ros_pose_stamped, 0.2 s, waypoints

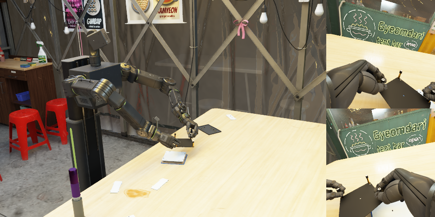R 619 -11 85, 21 76 -62, 96 -27 0, 0, tips 13 33 104, 20 40 105, 5 41 105, -8 35 49, -18 34 45. L 629 108 85, 26 -75 -61, -94 -33 0, 0, tips 13 -33 105, 20 -45 105, 5 -46 105, -8 -34 50, -18 -34 45. Base. Camera 1543 -1431 837, -55 77 -31, 82 57 -5
right_pose: {position: {x: 0.6192, y: -0.0110, z: 0.0848}, orientation: {x: -0.718, y: -0.542, z: -0.348, w: 0.264}}
right_gripper: {position: 0.0000}
right_thumb: {thumb_x: 0.0125, thumb_y: 0.0334, thumb_z: 0.1040}
right_index: {index_x: 0.0198, index_y: 0.0399, index_z: 0.1045}
right_middle: {middle_x: 0.0051, middle_y: 0.0415, middle_z: 0.1050}
right_ring: {ring_x: -0.0082, ring_y: 0.0351, ring_z: 0.0493}
right_little: {little_x: -0.0181, little_y: 0.0342, little_z: 0.0449}
left_pose: {position: {x: 0.6286, y: 0.1084, z: 0.0854}, orientation: {x: 0.733, y: -0.518, z: 0.359, w: 0.256}}
left_gripper: {position: 0.0000}
left_thumb: {thumb_x: 0.0128, thumb_y: -0.0332, thumb_z: 0.1048}
left_index: {index_x: 0.0195, index_y: -0.0450, index_z: 0.1050}
left_middle: {middle_x: 0.0053, middle_y: -0.0457, middle_z: 0.1054}
left_ring: {ring_x: -0.0080, ring_y: -0.0344, ring_z: 0.0499}
left_little: {little_x: -0.0179, little_y: -0.0338, little_z: 0.0454}
base: {forward: 0.0000, left: 0.0000, turn_left: 0.000}

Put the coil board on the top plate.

right_pose: {position: {x: 0.5966, y: -0.0599, z: 0.0854}, orientation: {x: -0.766, y: -0.472, z: -0.371, w: 0.230}}
right_thumb: {thumb_x: 0.0137, thumb_y: 0.0389, thumb_z: 0.1027}
right_index: {index_x: 0.0190, index_y: 0.0363, index_z: 0.1038}
right_middle: {middle_x: 0.0046, middle_y: 0.0397, middle_z: 0.1033}
right_ring: {ring_x: -0.0083, ring_y: 0.0353, ring_z: 0.0491}
right_little: {little_x: -0.0178, little_y: 0.0342, little_z: 0.0448}
left_pose: {position: {x: 0.6293, y: 0.0569, z: 0.0860}, orientation: {x: 0.682, y: -0.587, z: 0.332, w: 0.285}}
left_gripper: {position: 0.0003}
left_thumb: {thumb_x: 0.0121, thumb_y: -0.0399, thumb_z: 0.1027}
left_index: {index_x: 0.0198, index_y: -0.0445, index_z: 0.1045}
left_middle: {middle_x: 0.0050, middle_y: -0.0414, middle_z: 0.1034}
left_ring: {ring_x: -0.0081, ring_y: -0.0345, ring_z: 0.0498}
left_little: {little_x: -0.0176, little_y: -0.0338, little_z: 0.0457}
base: {forward: 0.0000, left: -0.0001, turn_left: 0.000}
